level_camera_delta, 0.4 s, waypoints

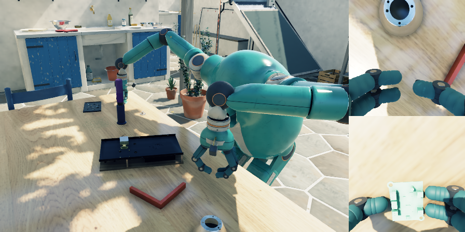R -296 590 1569, 0 100 0, -13 0 -99, 42, tips 0 -31 130, 12 28 130, -12 28 130. L 117 458 655, 0 100 0, -95 0 31, 13, tips 0 16 130, 12 -14 131, -12 -15 131. Base. Camera 590, 1 39 92, 100 -1 0

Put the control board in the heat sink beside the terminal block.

R500500500500500500487t500506500i500492500m500492500 L500500500500500500501t500500500i500500500m500500500
